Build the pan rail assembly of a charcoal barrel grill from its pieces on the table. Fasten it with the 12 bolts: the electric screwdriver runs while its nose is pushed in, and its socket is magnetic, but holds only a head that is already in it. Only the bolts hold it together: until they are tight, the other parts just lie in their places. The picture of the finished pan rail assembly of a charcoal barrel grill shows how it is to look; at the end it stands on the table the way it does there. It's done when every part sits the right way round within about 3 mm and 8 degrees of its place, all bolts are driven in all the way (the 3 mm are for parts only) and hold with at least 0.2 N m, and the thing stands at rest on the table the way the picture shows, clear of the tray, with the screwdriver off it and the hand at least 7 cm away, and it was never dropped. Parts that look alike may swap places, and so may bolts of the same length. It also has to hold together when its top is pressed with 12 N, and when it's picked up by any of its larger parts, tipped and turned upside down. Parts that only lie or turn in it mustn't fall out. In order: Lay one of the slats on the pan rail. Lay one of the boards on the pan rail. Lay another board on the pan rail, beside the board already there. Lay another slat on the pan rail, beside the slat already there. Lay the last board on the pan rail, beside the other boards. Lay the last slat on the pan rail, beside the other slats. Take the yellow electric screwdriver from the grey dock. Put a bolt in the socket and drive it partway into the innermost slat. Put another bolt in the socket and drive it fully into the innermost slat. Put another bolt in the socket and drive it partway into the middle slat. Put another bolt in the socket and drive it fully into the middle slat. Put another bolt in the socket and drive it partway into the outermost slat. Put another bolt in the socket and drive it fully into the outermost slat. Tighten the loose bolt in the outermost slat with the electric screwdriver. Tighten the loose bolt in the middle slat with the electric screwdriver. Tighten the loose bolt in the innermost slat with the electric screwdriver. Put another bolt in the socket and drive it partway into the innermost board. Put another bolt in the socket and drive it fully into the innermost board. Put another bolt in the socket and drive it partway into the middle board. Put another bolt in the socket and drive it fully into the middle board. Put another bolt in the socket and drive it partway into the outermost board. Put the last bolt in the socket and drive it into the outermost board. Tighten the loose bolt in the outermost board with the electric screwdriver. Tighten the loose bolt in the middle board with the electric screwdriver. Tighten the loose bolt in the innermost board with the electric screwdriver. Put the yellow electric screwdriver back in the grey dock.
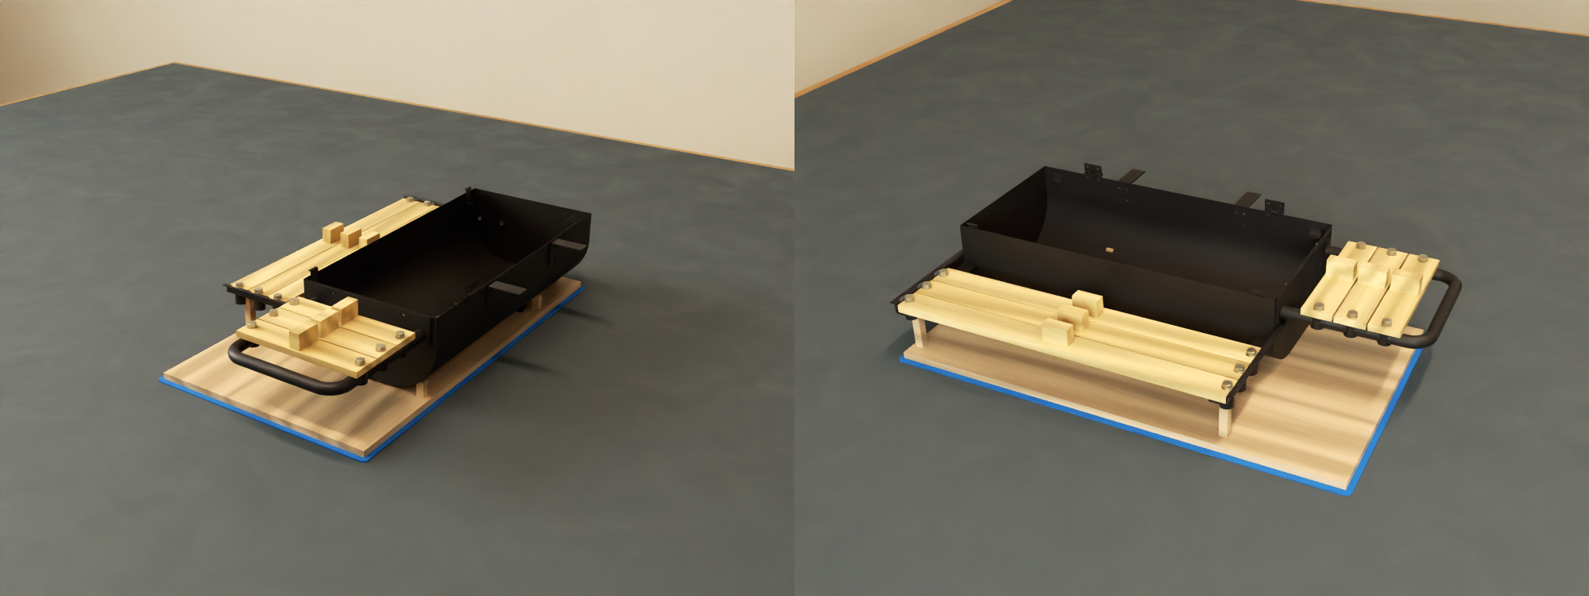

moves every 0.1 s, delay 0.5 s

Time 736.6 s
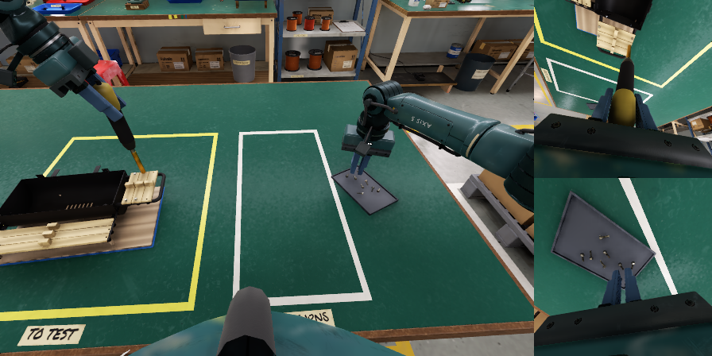C545 R561622377500600505403498525009e593558308 L428570364543590512474500596035e393545288

L500504500
hold
hold
L500504500
R500502501
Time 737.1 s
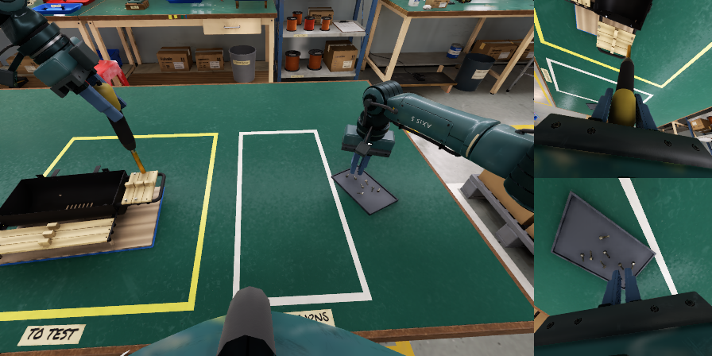C545 R561622377500600505403498525009e593558308 L428570364543590512474500596035e393545288

R500504501500499500500 L500505500
R500505500500498500500
R500505500500498500500
R501505500
R500504500500499500500
